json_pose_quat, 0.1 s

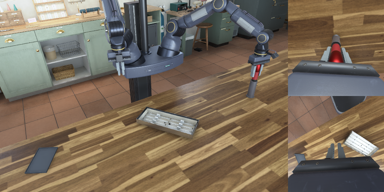R 348 -336 272, 0 0 -100, 33 94 0, 11. L 590 415 155, 0 0 -100, -16 -99 0, 35. Base. Camera 1296 -665 742, -77 36 -53, 46 89 -6
{"right": {"position": [0.348, -0.336, 0.272], "rotation": [0.002, -0.168, -0.986, 0.000], "gripper": 0.011}, "left": {"position": [0.590, 0.415, 0.155], "rotation": [0.002, -0.997, 0.082, -0.002], "gripper": 0.035}, "base": [0.000, 0.000, 0.000]}

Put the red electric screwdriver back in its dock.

{"left": {"position": [0.589, 0.414, 0.153], "rotation": [-0.002, -0.997, 0.082, 0.003], "gripper": 0.062}}
